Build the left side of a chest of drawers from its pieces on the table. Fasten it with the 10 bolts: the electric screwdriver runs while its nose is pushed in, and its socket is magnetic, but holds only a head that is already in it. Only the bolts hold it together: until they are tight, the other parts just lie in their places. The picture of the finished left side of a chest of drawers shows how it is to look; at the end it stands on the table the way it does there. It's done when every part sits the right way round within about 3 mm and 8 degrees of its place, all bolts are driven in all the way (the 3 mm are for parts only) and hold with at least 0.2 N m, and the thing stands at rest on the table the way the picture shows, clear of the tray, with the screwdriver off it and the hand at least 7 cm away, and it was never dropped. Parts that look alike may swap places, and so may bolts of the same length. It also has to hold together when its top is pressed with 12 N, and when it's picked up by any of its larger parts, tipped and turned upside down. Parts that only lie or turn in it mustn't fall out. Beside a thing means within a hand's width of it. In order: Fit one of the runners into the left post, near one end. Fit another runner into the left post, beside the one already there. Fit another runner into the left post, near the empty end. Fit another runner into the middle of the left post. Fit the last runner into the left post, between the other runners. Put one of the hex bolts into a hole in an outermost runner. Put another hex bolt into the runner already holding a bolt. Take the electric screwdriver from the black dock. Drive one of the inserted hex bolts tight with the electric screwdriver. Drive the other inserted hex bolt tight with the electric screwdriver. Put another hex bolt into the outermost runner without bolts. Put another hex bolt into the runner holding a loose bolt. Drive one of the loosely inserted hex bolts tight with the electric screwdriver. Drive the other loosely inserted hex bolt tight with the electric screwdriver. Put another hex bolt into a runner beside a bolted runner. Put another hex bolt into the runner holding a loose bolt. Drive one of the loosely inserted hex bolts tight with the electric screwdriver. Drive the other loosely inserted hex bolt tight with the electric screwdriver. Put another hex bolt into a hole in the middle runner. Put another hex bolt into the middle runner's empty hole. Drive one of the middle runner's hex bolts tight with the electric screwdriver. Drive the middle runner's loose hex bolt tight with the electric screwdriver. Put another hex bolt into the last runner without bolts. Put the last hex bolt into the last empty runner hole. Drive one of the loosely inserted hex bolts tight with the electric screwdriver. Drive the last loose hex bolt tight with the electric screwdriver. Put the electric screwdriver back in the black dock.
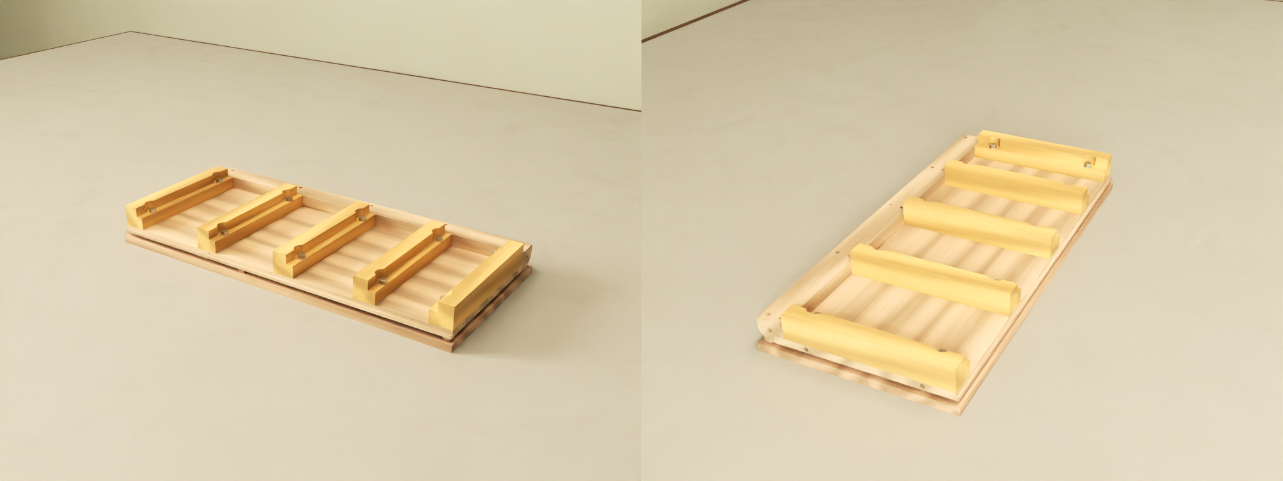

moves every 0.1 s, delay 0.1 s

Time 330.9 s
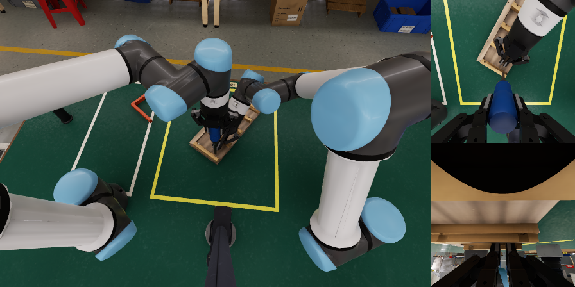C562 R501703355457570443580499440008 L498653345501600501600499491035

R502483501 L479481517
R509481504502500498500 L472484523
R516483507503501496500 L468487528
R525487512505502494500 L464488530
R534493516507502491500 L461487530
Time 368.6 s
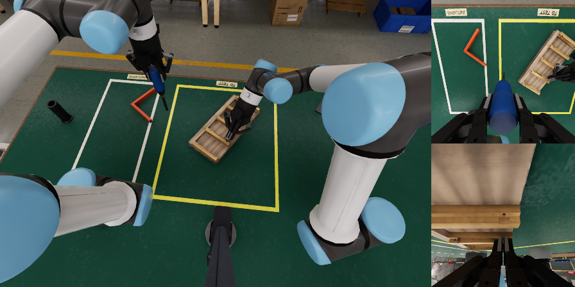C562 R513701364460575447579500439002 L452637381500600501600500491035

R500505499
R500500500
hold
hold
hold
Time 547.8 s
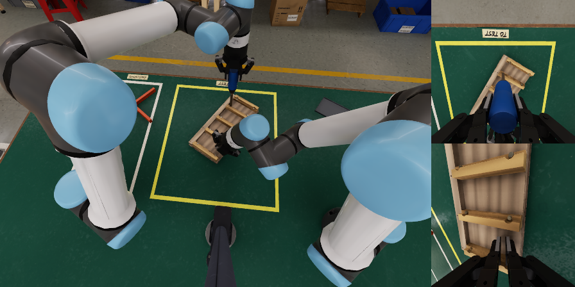C562 R503704354466591524574541447007 L515661405501600500600499491035

L500506499
hold
hold
hold
hold
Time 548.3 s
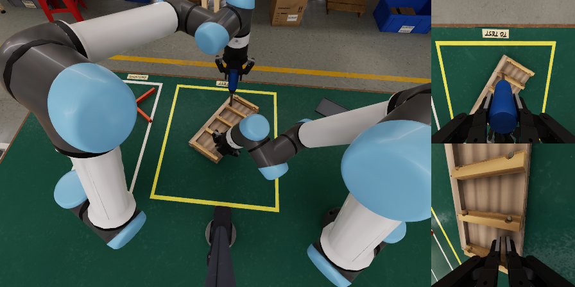C562 R503704354466591524574541447007 L515661405500600501600500491035

hold
hold
hold
hold
L499506500
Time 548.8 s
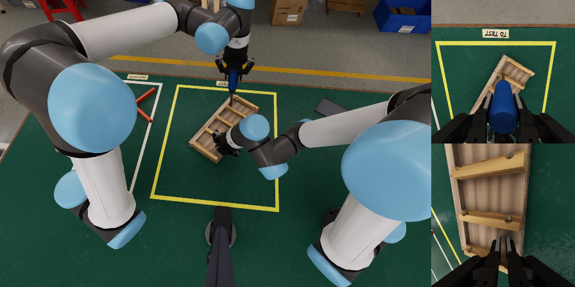C562 R503704354466591524574541447007 L515662405500600501600500491035

hold
hold
hold
hold
hold
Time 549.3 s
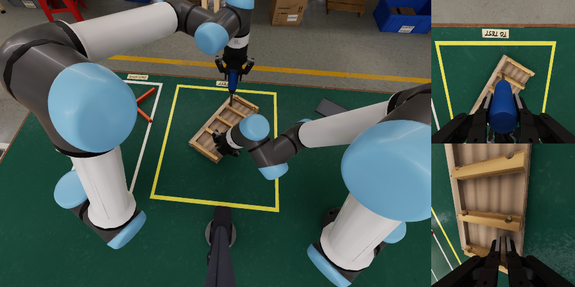C562 R503704354466591524574541447007 L515662405501600500600500491035

hold
hold
hold
L500506499
hold
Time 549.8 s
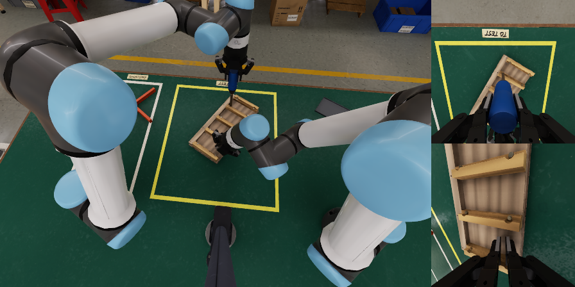C562 R503704354466591524574541447007 L515662405500600501600500491035

hold
hold
hold
hold
hold
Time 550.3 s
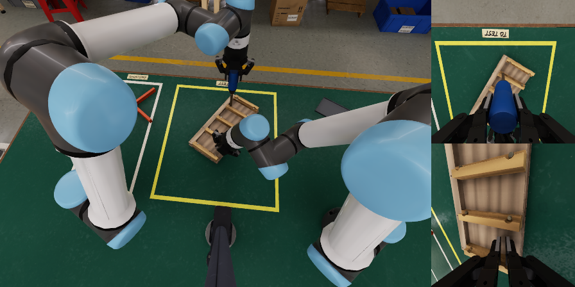C562 R503704354466591524574541447007 L515662405500600501600500491035

hold
hold
hold
hold
L499505500
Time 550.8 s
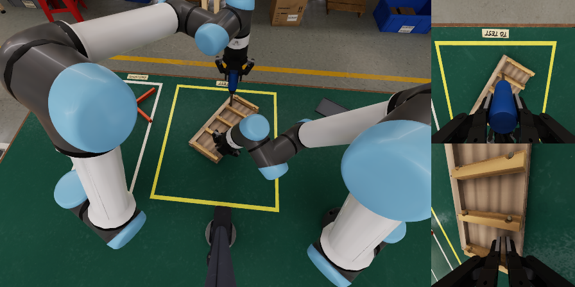C562 R503704354466591524574541447007 L515662405500600501600500491035

L499506500
hold
hold
hold
hold
